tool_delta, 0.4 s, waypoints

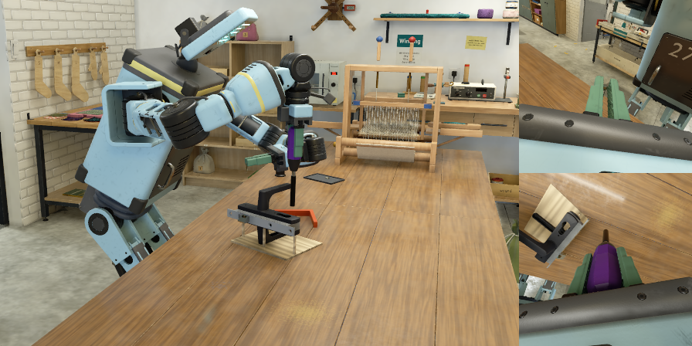R 93 311 1475, 0 100 0, 27 0 -96, 34. L -25 397 1716, -94 12 -30, -31 1 95, 8. Base. Camera 637, 0 24 97, 100 -1 0

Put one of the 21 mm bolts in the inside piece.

R500500499500500500466 L500501500500500500492 B517489499
